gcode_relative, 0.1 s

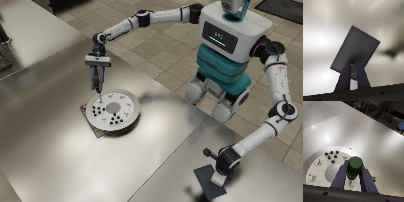R 721 -291 183, 50 50 -71, 70 -71 0, 30. L 560 429 27, -2 1 -100, -96 -29 1, 14. Base. Camera 1028 515 1025, -43 -49 -76, -77 64 1

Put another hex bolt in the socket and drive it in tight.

T1 G91 G1 X0.0 Y0.0 Z0.0 A0.0 B0.0 C0.0 S0.3
T2 G91 G1 X-0.3 Y0.3 Z0.2 A0.1 B0.2 C4.0 S14.4
